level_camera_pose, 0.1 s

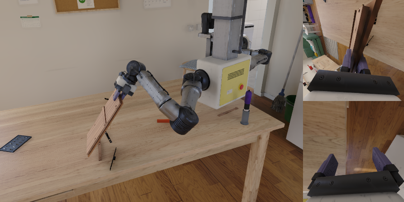R 542 648 1889, 0 100 0, 80 0 60, 94. L -188 478 1042, -58 80 -14, 78 60 18, 15. Base. Camera 763, -2 43 90, 100 4 0
R636662722500600500580500560094 L453619510442580486578560518015 B500500500

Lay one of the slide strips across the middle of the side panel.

R635662722500600500580500560094 L453619510441579486577561518000
